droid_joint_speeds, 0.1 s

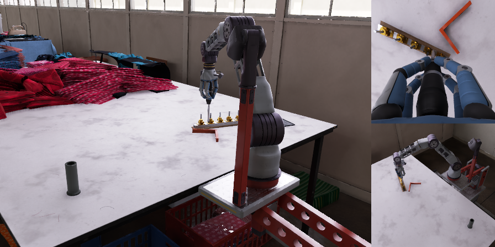R joints 27 33 81 -1 66 -123, 870 -285 180, -1 -2 -100, -12 99 -2, 5, tips 19 -11 146, 18 10 145, -18 11 145, -18 -12 146. Torso joints 297. Base. Camera -368 975 635, 71 -63 -33, -66 -75 2

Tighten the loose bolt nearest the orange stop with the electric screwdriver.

[0.00, 0.01, 0.02, 0.00, -0.04, 0.00, 1.00, 0.000, 0.000, 0.000, 0.000, 0.000, 0.000, 0.000, 0.000, 0.000, 0.000, 0.000, 0.000, 0.000, 0.000, 0.000, 0.00]
